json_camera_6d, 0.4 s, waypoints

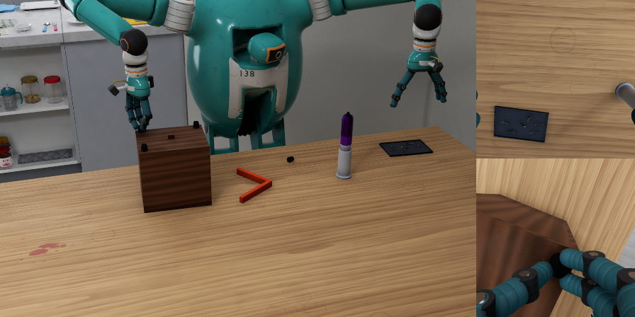R -271 -96 1719, 1 89 45, -60 -35 72, 5, tips 0 -11 145, 12 12 146, -12 11 146. L 511 -168 1747, 2 89 45, -96 13 -23, 126, tips 0 75 145, 12 -74 147, -12 -74 147. Base. Camera 1650, -1 -89 -45
{"right": {"position": [-0.271, -0.096, 1.719], "rotation": [-0.802, 0.274, -0.531, -0.598, -0.353, 0.720], "gripper": 0.005, "thumb": [0.000, -0.011, 0.145], "index": [0.012, 0.012, 0.146], "middle": [-0.012, 0.011, 0.146]}, "left": {"position": [0.511, -0.168, 1.747], "rotation": [0.263, 0.428, -0.865, -0.965, 0.134, -0.227], "gripper": 0.126, "thumb": [0.000, 0.075, 0.145], "index": [0.012, -0.074, 0.147], "middle": [-0.012, -0.074, 0.147]}, "base": [0.000, 0.000, 0.000]}

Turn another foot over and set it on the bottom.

{"right": {"position": [-0.271, -0.091, 1.721], "rotation": [-0.802, 0.271, -0.532, -0.597, -0.358, 0.718], "gripper": 0.003, "thumb": [0.000, -0.011, 0.145], "index": [0.012, 0.012, 0.146], "middle": [-0.012, 0.011, 0.146]}, "left": {"position": [0.511, -0.169, 1.747], "rotation": [0.267, 0.425, -0.865, -0.964, 0.134, -0.231], "gripper": 0.126, "thumb": [0.000, 0.075, 0.145], "index": [0.012, -0.074, 0.147], "middle": [-0.012, -0.074, 0.147]}, "base": [0.000, 0.000, 0.000]}
